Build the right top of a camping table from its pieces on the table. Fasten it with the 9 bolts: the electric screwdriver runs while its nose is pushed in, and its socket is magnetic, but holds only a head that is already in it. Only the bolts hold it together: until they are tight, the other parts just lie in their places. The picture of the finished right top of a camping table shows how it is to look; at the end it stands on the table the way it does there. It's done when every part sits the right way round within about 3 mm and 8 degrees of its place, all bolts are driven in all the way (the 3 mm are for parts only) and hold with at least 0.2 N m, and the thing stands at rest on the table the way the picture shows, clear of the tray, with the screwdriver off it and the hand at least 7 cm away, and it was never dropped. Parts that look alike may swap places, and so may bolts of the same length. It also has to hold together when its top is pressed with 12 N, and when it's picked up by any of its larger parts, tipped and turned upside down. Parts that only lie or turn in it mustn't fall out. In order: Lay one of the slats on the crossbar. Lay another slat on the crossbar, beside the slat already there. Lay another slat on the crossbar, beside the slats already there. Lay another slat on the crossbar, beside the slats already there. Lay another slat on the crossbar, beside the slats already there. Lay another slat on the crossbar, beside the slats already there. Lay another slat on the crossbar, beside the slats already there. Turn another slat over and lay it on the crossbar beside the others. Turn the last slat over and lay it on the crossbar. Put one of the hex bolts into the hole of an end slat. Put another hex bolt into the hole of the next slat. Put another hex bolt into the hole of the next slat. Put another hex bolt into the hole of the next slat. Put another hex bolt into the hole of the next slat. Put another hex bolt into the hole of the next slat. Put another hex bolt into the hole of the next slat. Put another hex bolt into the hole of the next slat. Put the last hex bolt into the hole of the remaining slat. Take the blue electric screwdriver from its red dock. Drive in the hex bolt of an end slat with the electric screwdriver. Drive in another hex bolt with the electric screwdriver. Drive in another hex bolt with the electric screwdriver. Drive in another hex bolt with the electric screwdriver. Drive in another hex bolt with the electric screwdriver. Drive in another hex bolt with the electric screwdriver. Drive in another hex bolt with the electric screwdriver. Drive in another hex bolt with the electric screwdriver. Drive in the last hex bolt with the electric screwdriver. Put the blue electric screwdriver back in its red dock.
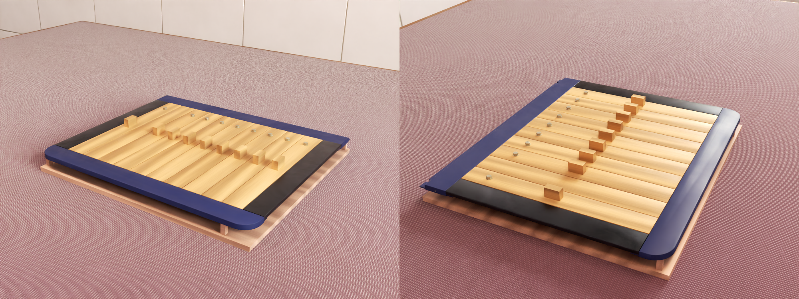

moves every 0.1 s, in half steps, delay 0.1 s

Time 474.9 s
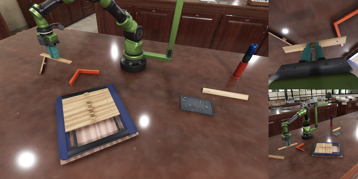C542 R391603432500600500592500461017e461518416

R554500405500478500500
R560500411499480497500
R563500415499480497500e555488484
R565500415500478500500
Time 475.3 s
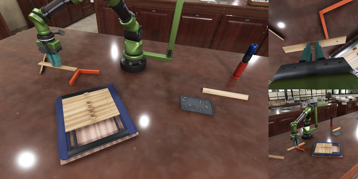C542 R402603411501600500597499476017e473515411

R567502416500478500500
R570500415500480500500
R572500416501480498500
R572500414501480498500e547500488
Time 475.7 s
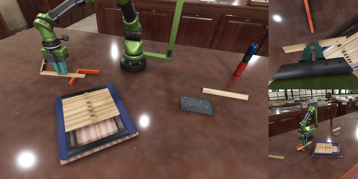C542 R416603393500600500600500491017e485513408

R568500414498480499500
R566500413498478499500
R566500413500478500500
R566500413500478500500e535516479
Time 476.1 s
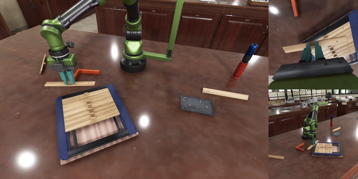C542 R431603375501600500600499507017e494513406

R566498413500480500500
R568498414500480500500
R568500414498478499500
R568508414499478497500
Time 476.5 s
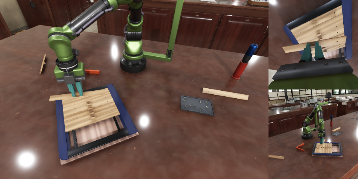C542 R445603357500600501598499522017e501516402

R565516417500480500500
R559532428500482500500e521540467
R547550441498484499500
R531558462498490499500
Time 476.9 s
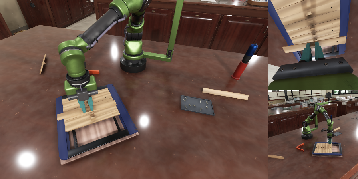C542 R458606340501600501593499536017e505523396

R513552483
R502534494
hold
R499502502
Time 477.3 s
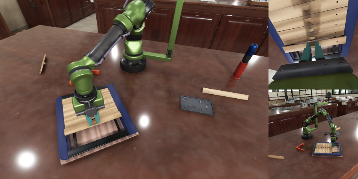C542 R463617335501600501591499540017e506529391

R499500502
hold
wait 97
R501502498501500498500
R503506497
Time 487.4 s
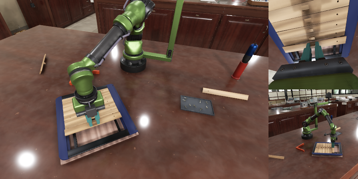C542 R463617335501600500591499540017e506529391

R503508499501500496500
R503506499501500496500
R500504500
hold
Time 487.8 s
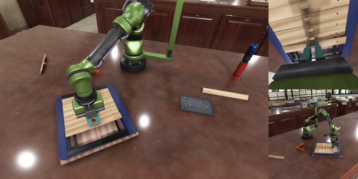C542 R463618334503600501592497540017e505530390

R498502499
hold
R498502499
R498504499499500502500
R498506499499500504500
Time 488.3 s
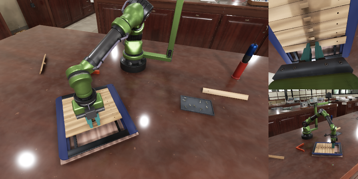C542 R463619334503600501591496540017e504530390

R499506502499500504500
hold
R500502500499500502500
R500502500
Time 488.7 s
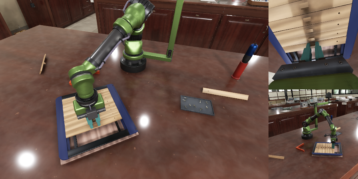C542 R463620334501600500591499540017e506530390

hold
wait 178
R501500498
hold
hold
